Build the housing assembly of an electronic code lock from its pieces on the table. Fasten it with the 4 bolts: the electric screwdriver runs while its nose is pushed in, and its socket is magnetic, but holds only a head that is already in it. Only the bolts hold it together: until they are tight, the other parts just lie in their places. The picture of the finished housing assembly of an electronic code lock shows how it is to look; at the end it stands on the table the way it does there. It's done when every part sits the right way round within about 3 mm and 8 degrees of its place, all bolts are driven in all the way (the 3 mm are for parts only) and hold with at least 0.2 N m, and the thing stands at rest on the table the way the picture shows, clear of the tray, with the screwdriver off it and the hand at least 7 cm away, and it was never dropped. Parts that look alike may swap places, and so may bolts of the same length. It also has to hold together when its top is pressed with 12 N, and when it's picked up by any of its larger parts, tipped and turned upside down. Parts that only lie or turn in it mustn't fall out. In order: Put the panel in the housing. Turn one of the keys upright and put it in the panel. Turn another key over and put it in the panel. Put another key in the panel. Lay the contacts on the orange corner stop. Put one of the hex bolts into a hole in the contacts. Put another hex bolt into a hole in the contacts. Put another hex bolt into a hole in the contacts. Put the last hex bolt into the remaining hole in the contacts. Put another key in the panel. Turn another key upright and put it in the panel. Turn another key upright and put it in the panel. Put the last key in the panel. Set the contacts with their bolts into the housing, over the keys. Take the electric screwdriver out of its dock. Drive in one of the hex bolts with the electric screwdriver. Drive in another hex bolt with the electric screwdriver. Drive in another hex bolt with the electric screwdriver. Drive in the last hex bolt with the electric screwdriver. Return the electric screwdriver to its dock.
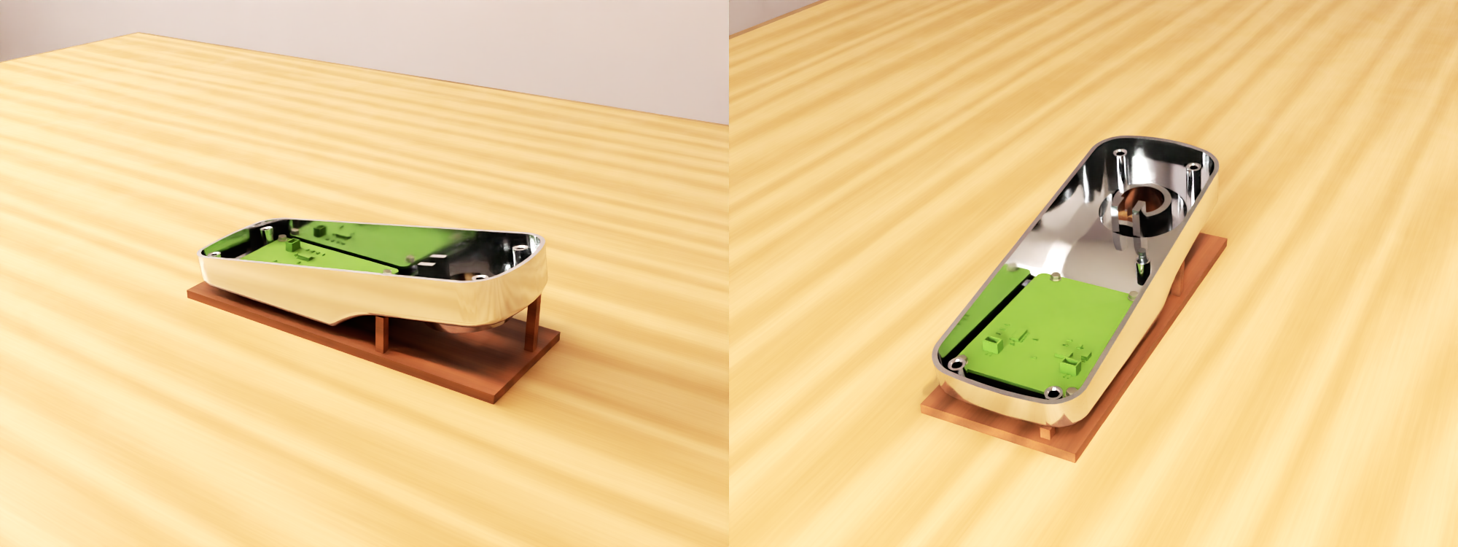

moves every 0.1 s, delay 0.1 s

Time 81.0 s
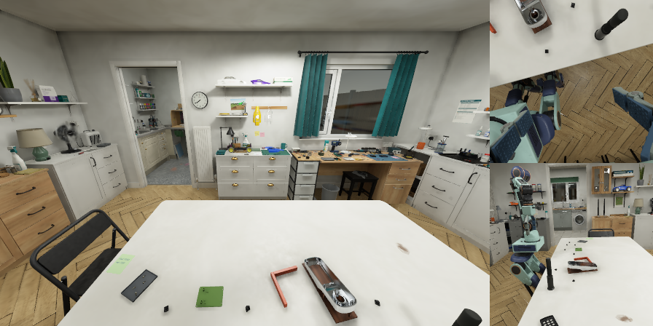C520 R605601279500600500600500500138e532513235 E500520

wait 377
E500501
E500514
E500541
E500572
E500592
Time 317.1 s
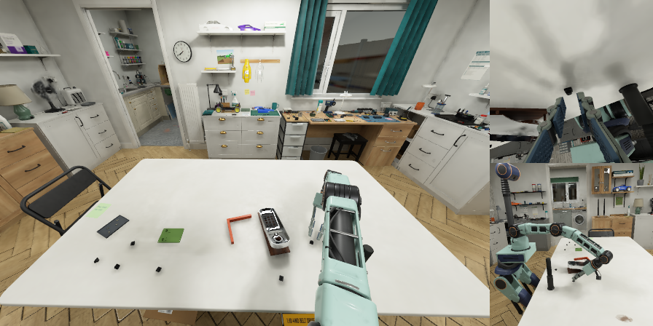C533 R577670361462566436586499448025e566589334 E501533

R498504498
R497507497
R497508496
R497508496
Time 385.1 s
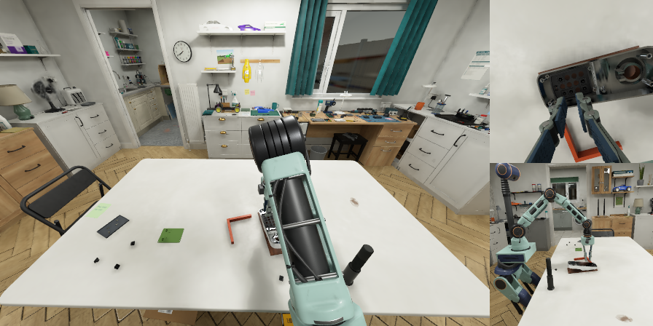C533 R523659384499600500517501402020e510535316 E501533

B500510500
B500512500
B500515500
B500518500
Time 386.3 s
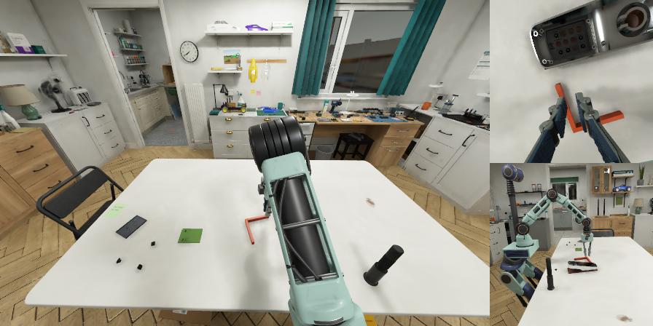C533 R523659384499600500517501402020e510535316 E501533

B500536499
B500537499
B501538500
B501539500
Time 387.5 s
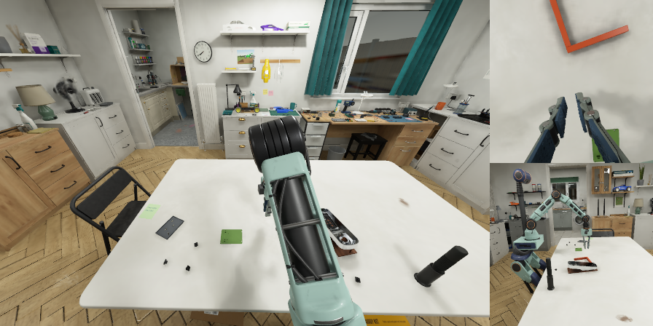C533 R523659384499600500517501402020e510535316 E501533

B500537500
B500535500
B500533500
B500531499
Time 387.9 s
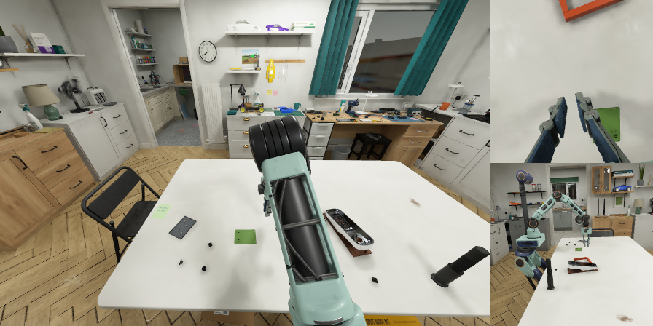C533 R523659384499600500517501402020e510535316 E501533

B500529499
B500528500
B500526500
B500523500
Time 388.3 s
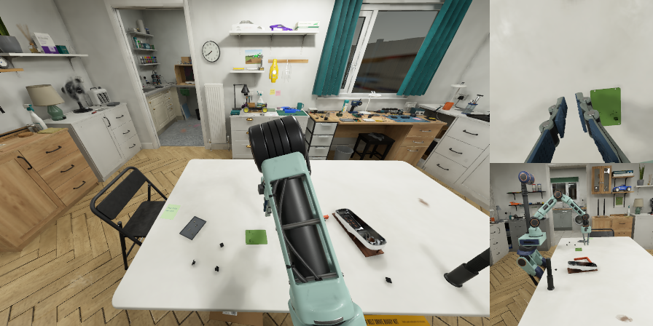C533 R523659384499600500517501402020e510535316 E501533

B500521500
B500519500
B500516500
B500513500
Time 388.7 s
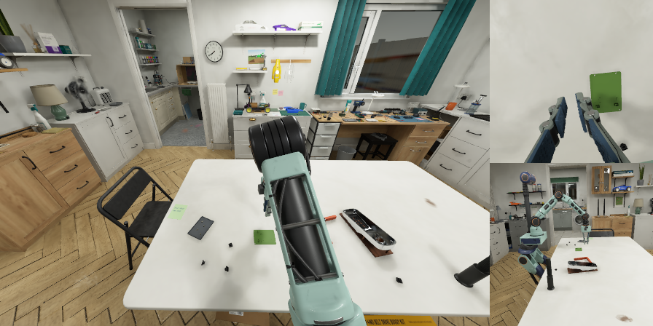C533 R523659384499600500517501402020e510535316 E501533

B500510500
B500507500
B500504500
hold
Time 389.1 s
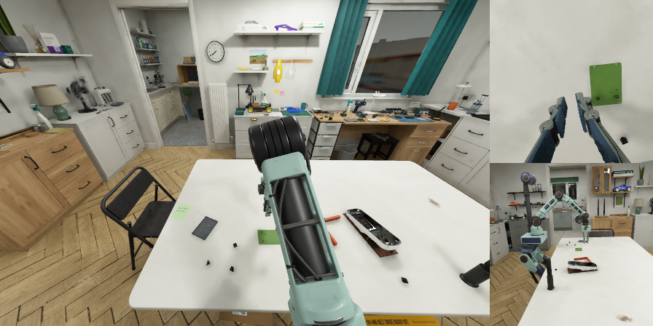C533 R523659384499600500517501402020e510535316 E501533

hold
hold
hold
hold
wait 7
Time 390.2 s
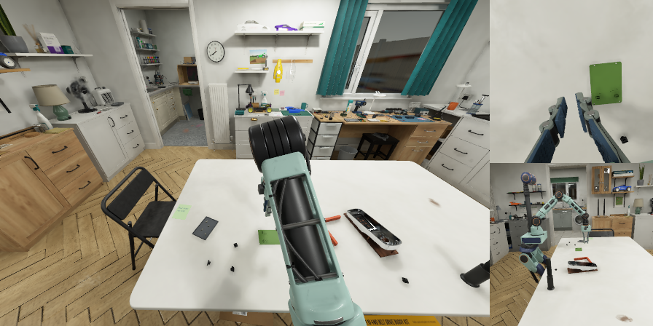C533 R523659384499600500517501402020e510535316 E501533

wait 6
R500500500500499500500
R499501498500496500500
R498502496500490500492
R497503491500479500500
R496505487500469500500
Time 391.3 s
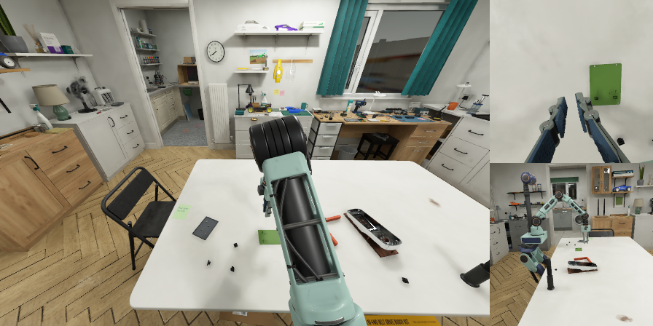C533 R522659383499600500525500403015e511534316 E501533

R494505484500462501500
R493505484500458501500
R494505483501458500500
R494506483501458500500
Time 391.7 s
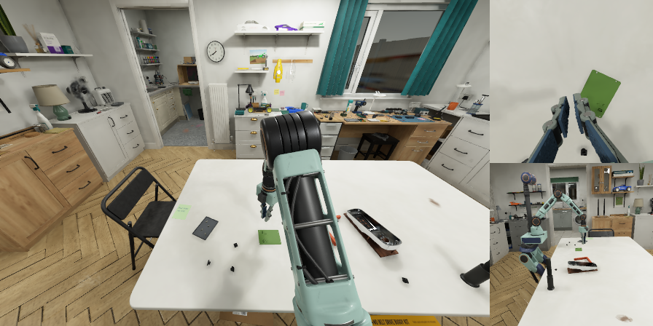C533 R520661377498600500571501429012e515531313 E501533

R494507483500459501500
R494508485500462501500
R496511488500471501500
R497513491500479500500
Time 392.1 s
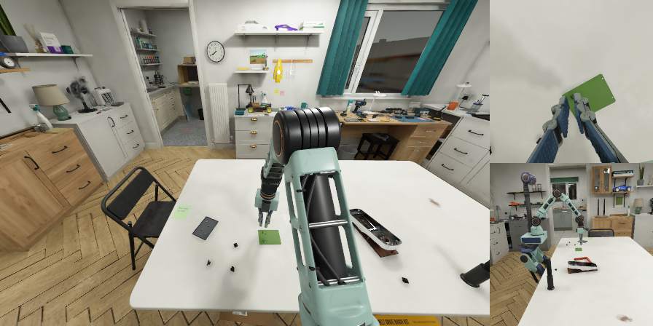C533 R518664370498600500598502482012e521529312 E501533

R498512495500489500500
R498508499
R500504500
R500501500500500500500
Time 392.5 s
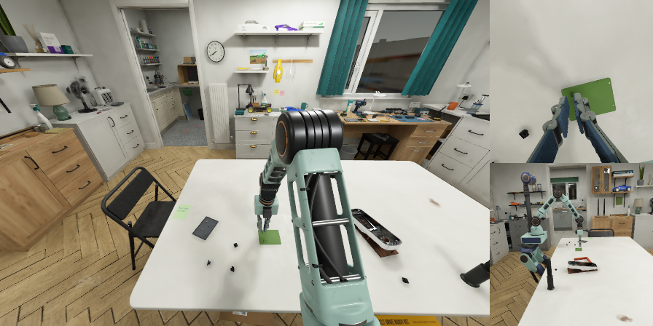C533 R517669367497600500600503502012e522530314 E501533

R500500500
hold
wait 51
R500501500
R500503500
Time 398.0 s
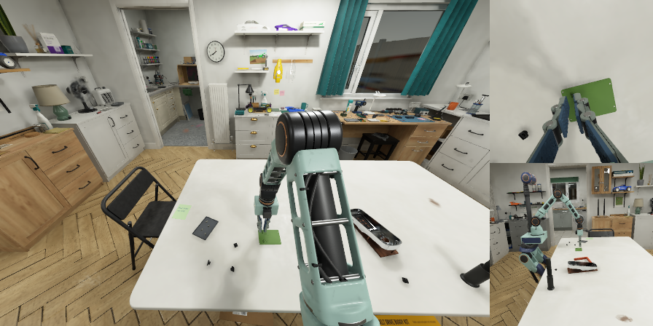C533 R517669368497600500600503502012e522530314 E501533

R500505500
R500507499500501500500
R500509499
R501509500
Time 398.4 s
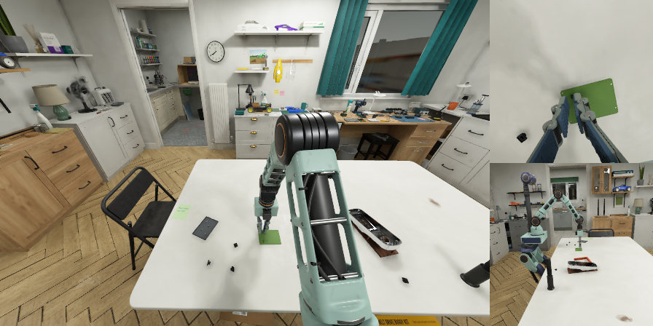C533 R517672367497600499600503502012e522531315 E501533

R501507501
R501504501
R500503500
hold
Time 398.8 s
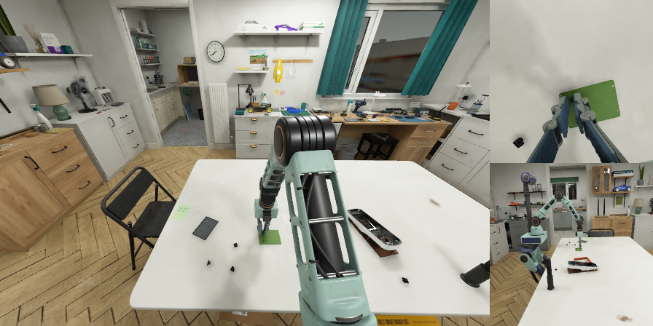C533 R517675368497600499600503501012e522533317 E501533

hold
hold
R500500500500500500488
hold
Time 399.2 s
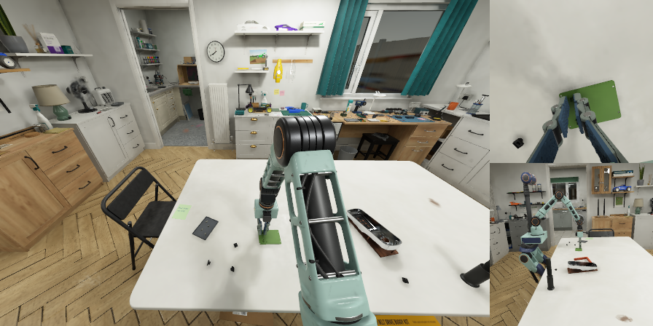C533 R517675368497600500600503502012e522533317 E501533

hold
hold
R500500500
hold
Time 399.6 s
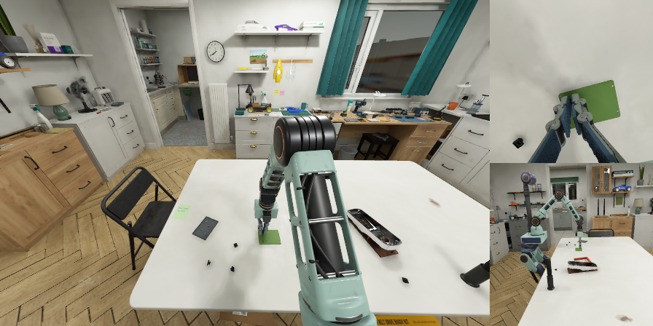C533 R517675367497600500600503502005e522533317 E501533

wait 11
R500499500
R500496499
R503491500
R509486501
R518483503
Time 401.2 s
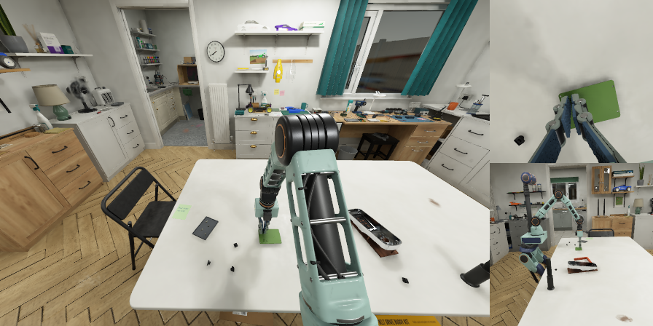C533 R518672367498600500600502502005e522532316 E501533

R527484505
R535487507
R541492509500501499500
R543496509
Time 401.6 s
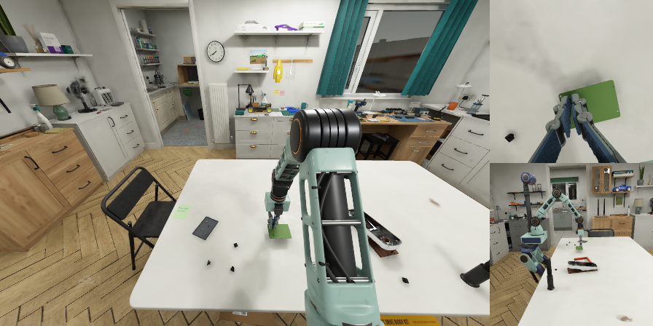C533 R530666370497600500600503501005e528529313 E501533

R545499509
R545499509500500499500
R544499509
R543499508500501499500
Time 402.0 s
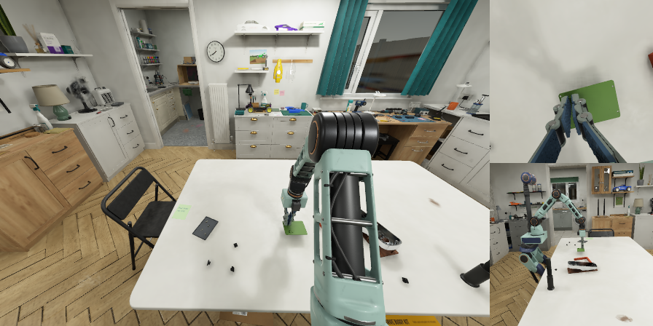C533 R550665374498600499600502501005e537531314 E501533

R544500508500501499500
R543499508
R542498508500500499500
R542497509
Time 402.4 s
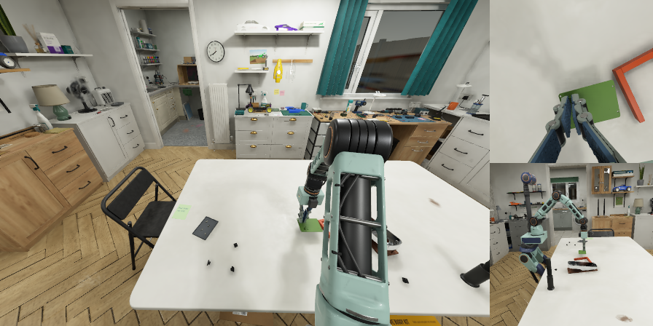C533 R569664377499600499600501500005e546535316 E501533

R540497508500501499500
R536499508
R530503507
R522507504
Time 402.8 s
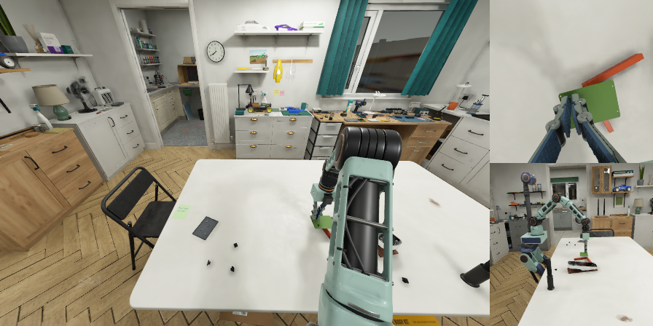C533 R585664380499600499600501499005e555540318 E501533

R512507502
R503505500
R500502501
hold
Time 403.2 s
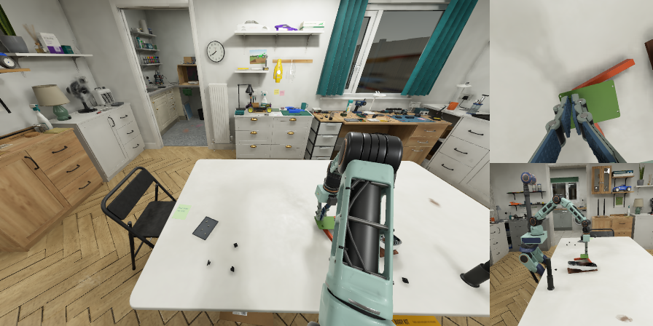C533 R589666381500600499600500499005e558543320 E501533

R500500500
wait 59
R500501500
R501503500
R501505501
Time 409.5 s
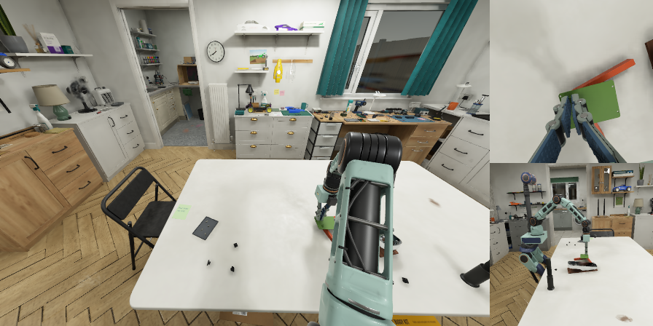C533 R589667381500600499600500499005e558543320 E501533

R501507500501501500500
R500507500
R500505499
R500503500
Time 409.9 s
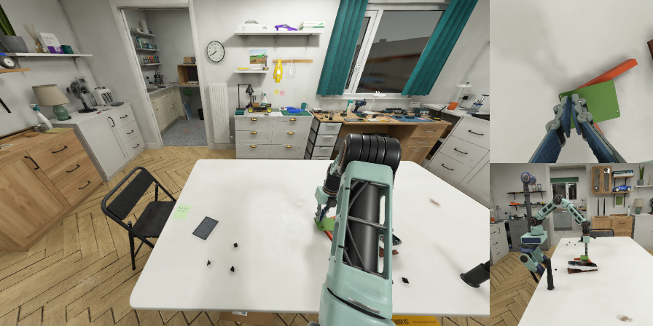C533 R590669381500600500600500498005e559544320 E501533

hold
R500500500500500500514
R500500500500500500504
hold
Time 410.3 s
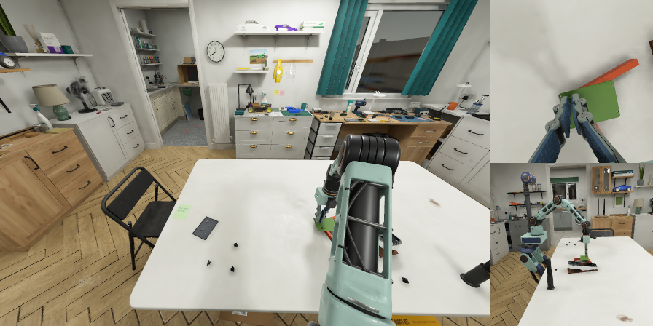C533 R590670381500600500600500498011e559545321 E501533

hold
hold
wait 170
R500498500
R500495500
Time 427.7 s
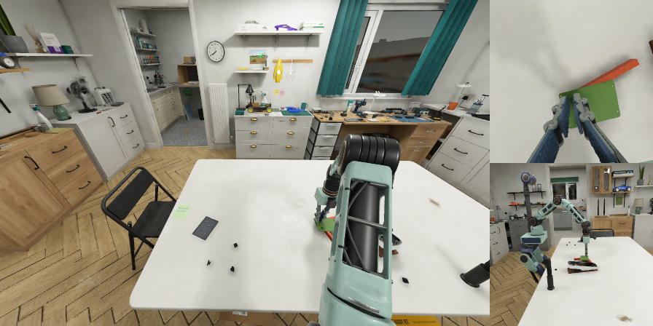C533 R590670381500600500600500498010e559545321 E501533

R496492500500500500516
R488490499
R478490498500501500500
R469493498500503500500
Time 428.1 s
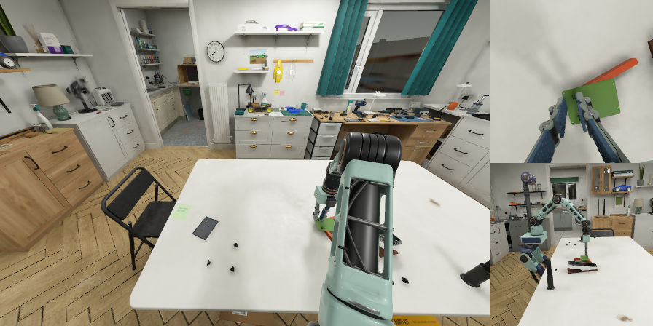C533 R587667381500600500600500498027e557542319 E501533

R460497499499503500500
R455500499499503500500
R453502498500503500500
R453501497500503500500
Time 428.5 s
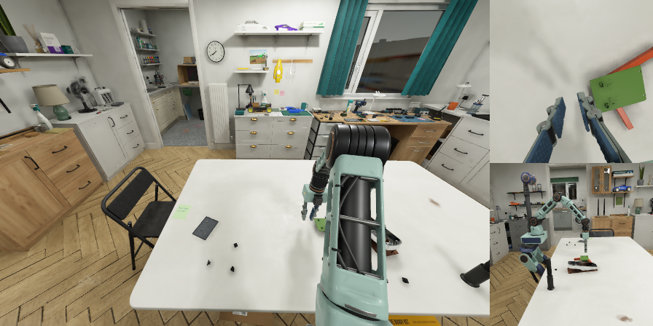C533 R571665380500600499600500494026e548538319 E501533

R452501497500503501500
R452500498500503501500
R454499498499503500500
R453499498499503500500
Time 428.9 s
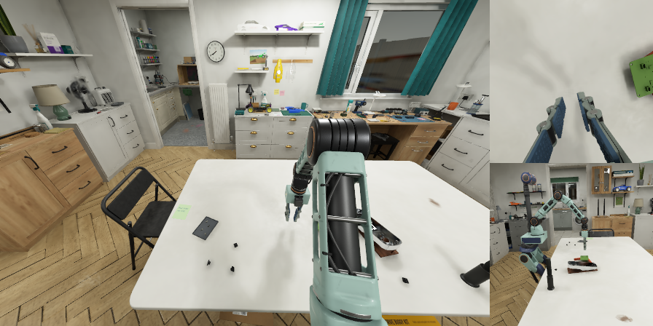C533 R551666380500600500599500489026e537534318 E501533

R451499498500503500500
R452500497500503500500
R452500497500503501500
R454500498500503501500
